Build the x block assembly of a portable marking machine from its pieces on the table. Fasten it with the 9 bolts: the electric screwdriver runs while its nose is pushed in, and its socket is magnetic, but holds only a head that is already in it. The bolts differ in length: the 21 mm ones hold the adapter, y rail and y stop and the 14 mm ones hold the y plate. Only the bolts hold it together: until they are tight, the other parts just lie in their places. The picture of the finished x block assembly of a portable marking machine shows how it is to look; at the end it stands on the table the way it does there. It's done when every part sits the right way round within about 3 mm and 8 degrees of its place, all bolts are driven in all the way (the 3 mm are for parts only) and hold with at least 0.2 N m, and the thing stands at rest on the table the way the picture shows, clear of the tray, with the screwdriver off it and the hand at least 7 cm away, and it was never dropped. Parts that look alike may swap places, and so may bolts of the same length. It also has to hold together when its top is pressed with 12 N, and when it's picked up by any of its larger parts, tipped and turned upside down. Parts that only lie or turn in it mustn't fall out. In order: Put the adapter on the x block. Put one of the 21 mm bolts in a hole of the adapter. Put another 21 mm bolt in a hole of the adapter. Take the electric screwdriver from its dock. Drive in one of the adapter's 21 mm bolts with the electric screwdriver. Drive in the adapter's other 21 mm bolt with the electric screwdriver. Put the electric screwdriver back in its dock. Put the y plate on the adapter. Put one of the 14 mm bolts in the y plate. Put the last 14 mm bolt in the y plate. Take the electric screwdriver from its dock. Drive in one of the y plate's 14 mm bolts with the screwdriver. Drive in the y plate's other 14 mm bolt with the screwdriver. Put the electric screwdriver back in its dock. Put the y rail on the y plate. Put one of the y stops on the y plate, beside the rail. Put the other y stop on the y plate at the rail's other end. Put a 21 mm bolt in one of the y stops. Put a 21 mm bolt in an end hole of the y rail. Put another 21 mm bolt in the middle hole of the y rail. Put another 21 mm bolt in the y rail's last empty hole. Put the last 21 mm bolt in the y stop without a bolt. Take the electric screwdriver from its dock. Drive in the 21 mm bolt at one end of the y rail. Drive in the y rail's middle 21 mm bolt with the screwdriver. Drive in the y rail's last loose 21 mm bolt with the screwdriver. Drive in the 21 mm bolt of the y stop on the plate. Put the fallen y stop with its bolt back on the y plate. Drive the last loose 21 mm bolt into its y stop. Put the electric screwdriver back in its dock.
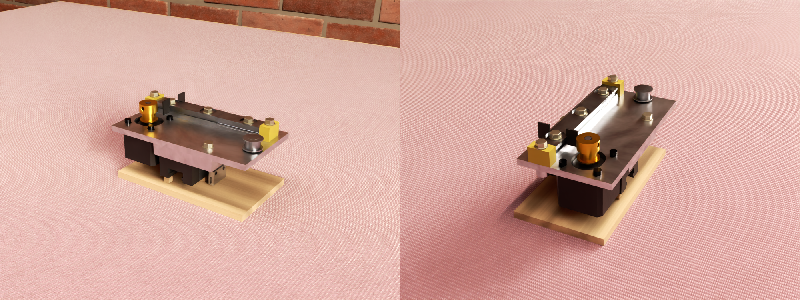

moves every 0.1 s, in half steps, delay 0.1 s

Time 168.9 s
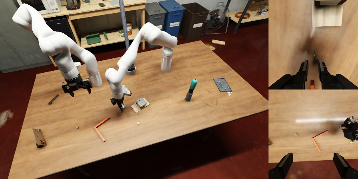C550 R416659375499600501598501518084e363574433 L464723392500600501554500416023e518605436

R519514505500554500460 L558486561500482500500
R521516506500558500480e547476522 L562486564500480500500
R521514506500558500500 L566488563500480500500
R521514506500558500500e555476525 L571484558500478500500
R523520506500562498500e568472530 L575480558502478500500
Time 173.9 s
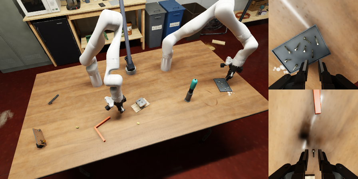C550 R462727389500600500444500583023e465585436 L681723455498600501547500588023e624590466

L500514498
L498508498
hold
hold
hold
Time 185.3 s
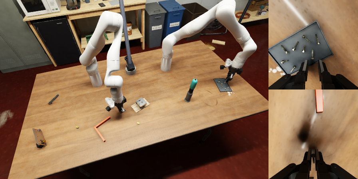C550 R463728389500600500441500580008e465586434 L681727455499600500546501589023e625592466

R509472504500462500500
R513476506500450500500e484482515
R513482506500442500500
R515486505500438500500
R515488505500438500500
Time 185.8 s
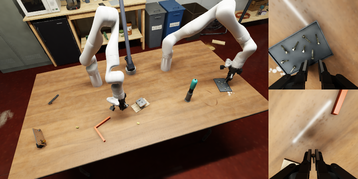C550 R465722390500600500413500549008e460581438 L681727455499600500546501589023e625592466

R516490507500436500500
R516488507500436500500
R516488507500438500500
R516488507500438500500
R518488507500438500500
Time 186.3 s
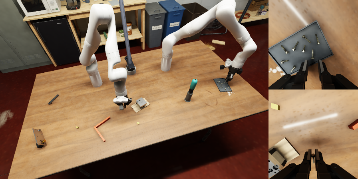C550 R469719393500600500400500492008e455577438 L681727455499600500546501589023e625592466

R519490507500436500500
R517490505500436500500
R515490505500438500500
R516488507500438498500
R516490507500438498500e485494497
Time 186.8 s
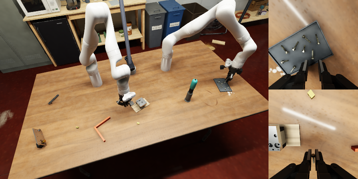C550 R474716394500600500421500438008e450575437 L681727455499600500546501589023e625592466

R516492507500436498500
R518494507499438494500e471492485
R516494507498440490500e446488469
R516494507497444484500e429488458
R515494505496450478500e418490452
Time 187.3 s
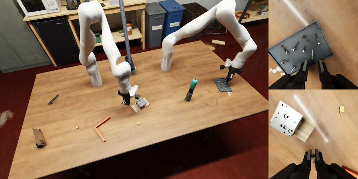C550 R477714396505600500468502405008e443573433 L681727455499600500546501589023e625592466

R515494503497458474500e413496445
R513496506501462473500e409504437
R509498506503466473500e406514430
R509500504505468473500e401526422
R509498504507470470500e396538417
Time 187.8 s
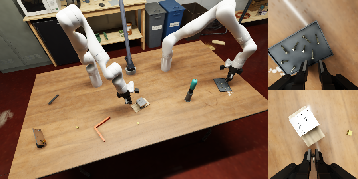C550 R481713398526596505506503400008e421573419 L681727455499600500546501589023e625592466

R509498504509470470500
R509498506509468470500
R514498508513464469500
R514496508518462466500e390608398
R514498508524462461500
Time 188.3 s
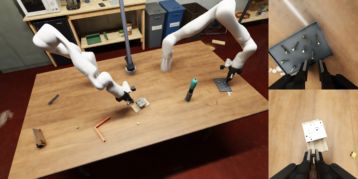C550 R484712399546586523538505408008e397585398 L681727455499600500546501589023e625592466

R516498507527462459500
R518498509531466458500
R518496511535474457500
R518498511539484456500
R520500511543492456500
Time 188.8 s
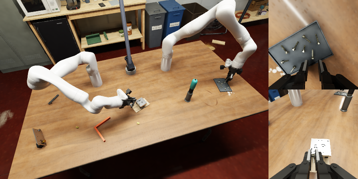C550 R488710401562555557565506424008e373624375 L681727455499600500546501589023e625592466

R518504509539496458500
R516506507534498465500
R511512506526500475500
R509518506518500485500
R505522505509500492500
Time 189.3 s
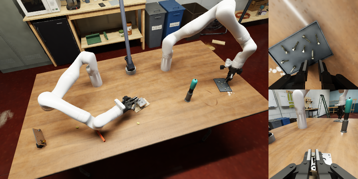C550 R492712402571516569569506427008e366665369 L681727455499600500546501589023e625592466

R503522504
R500518502
R500512500
R500506498
hold
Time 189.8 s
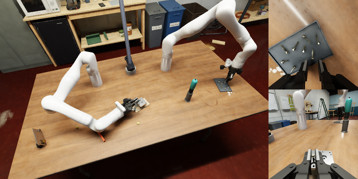C550 R492716403571513569569507428008e366673369 L681727455499600500546501589023e625592466

hold
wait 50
R498502500
R498504500502500500500
R498506498
R498508498502500498500
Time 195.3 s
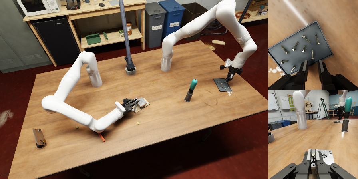C550 R492717403571513569569507428008e366674369 L681727455499600500546501589023e625592466

R498508498
R500506500
R500502500
R500502502
hold
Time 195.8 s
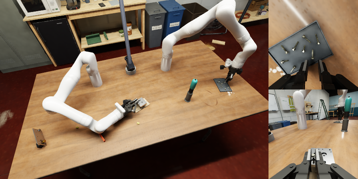C550 R492718403571512569569507428008e366676369 L681727455499600500546501589023e625592466

R500502500
R500502500
R500502502
R503502504
R503502504
R502502500
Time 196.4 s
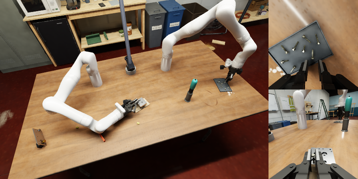C550 R492719403571512569569507428008e366676369 L681727455499600500546501589023e625592466

R500504498
hold
R498502498
R498500500
R498502500
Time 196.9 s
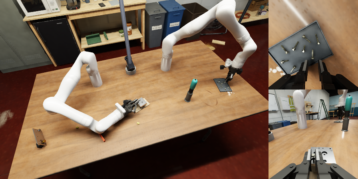C550 R492719403571512569569507428008e367677369 L681727455499600500546501589023e625592466

hold
R500502500
hold
hold
hold
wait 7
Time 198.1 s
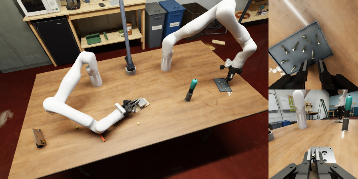C550 R492720403571512569569507428008e366677369 L681727455499600500546501589023e625592466

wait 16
R500500500500500500514
R500500500500500500509
hold
hold
hold
hold
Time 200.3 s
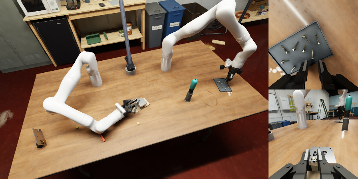C550 R492720403571512569569507428017e366677369 L681727455499600500546501589023e625592466

hold
R500498500
R498496498
R495492495
R490490492
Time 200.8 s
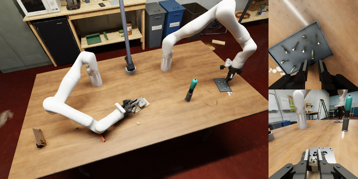C550 R492719403571512569569507428017e366677369 L681727455499600500546501589023e625592466

R485484486
R478476482
R473468476
R471466477
R478472480
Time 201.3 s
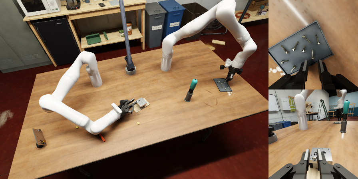C550 R486713398571512569569507428017e363672370 L681727455499600500546501589023e625592466

R485480484
R492490491
hold
hold
hold
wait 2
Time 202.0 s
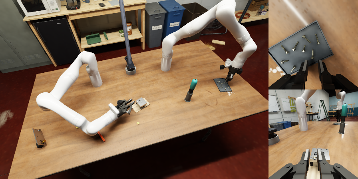C550 R484710396571512569569507428017e361669371 L681727455499600500546501589023e625592466

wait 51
L500500500500498500493
L500504500
L500508500
L498514498
L498518498
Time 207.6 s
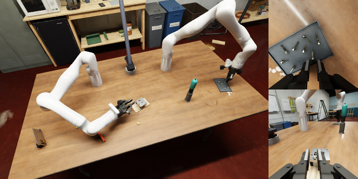C550 R484710396571512569569507428017e361669371 L681728455499600500546501589016e626593466

L498518498
L500514500
L502508500
L500504502
hold
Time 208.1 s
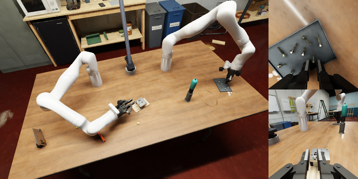C550 R484710396571512569569507428017e361669371 L681731454499600500546501589015e627594465

L500502502500498500494
hold
hold
L498502498
L498502498500502500497
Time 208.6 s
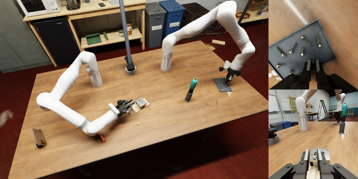C550 R484710396571512569569507428017e361669371 L681731455499600500545501589009e627594465

hold
hold
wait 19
L500502500500498500500
L500500500
L500498500500490500500
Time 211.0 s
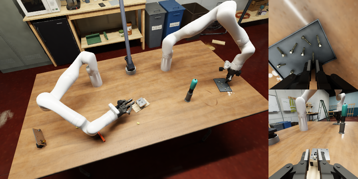C550 R484710396571512569569507428017e361669371 L681731455499600500545501589008e627594465

L498496500500478500500
L496496499500466500500
L494502499500460500500
L492506499502464502507
L500500500500500500500
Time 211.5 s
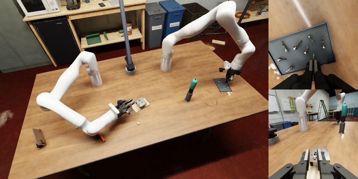C550 R484710396571512569569507428017e361669371 L681730454500600499524501597002e625594463

hold
hold
hold
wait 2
L500500500500500500507
hold
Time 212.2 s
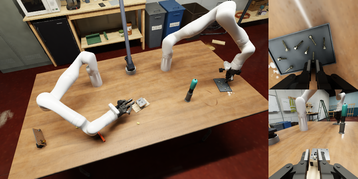C550 R484710396571512569569507428017e361669371 L681730454500600499524501597009e625594463

hold
hold
hold
L500498500
L500498500500500500507
L500494500
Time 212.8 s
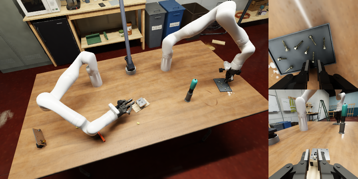C550 R484710396571512569569507428017e361669371 L680730454500600499524501597016e625594463

L500488500
L502480500
L502474500
L500478500
L500484500
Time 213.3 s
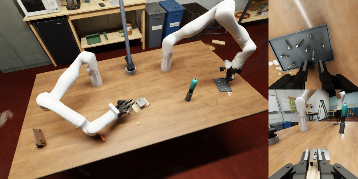C550 R484710396571512569569507428017e361669371 L681726454500600499524501597023e624592463

hold
hold
hold
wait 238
L500500500500500500492
L498502500
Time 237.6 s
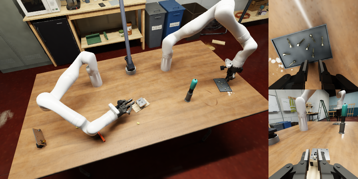C550 R484710396571512569569507428017e361669371 L681724454500600499524501597023e623591464

L498506500500502500500
L496512499500504500500
L496520499500504500500
L496522499500504500500
L496522501500504502500
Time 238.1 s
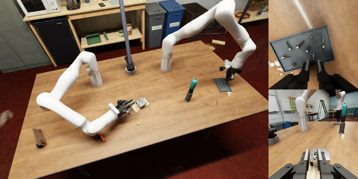C550 R484710396571512569569507428017e361669371 L680727454500600499527501596015e623592464

L496518501500504500500
L498516500
L500512500
L500512502
L500510502
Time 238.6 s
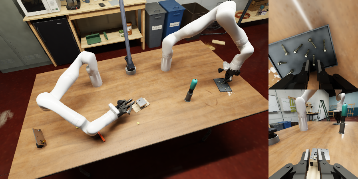C550 R484710396571512569569507428017e361669371 L679732454499600499529501596015e625594463

L500506500
hold
L500504498500500500493
L500504498500500500493
L500504498500500500493
L500504498500500500487
hold
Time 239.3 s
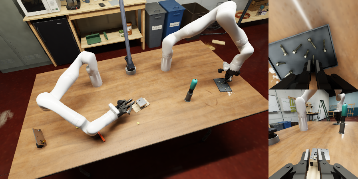C550 R484710396571512569569507428017e361669371 L679732454499600499529501596009e626595463

hold
hold
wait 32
L498498502
L498490502
L502478500
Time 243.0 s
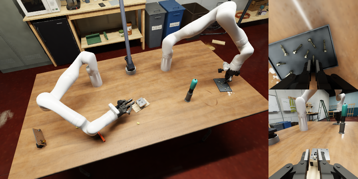C550 R484710396571512569569507428017e361669371 L679732454499600500529501596008e626595463

L503470495
L494466489
L486464478500496500500
L479466461502492500500
L470472444502490502500
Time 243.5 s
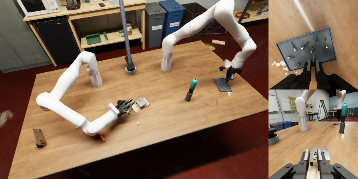C550 R484710396571512569569507428017e361669371 L678724451500600499527501596008e621590463

L459474430500488500500
L450476424500486500500
L439480424500484500500
L436482424500484500500
L436486424500482502500
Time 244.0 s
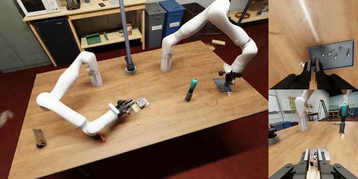C550 R484710396571512569569507428017e361669371 L665717432500600499514501599008e609588455

L435488422502482502500
L436488426502482500500
L430490429500484500500
L429492435500482500500
L428494438500482500500
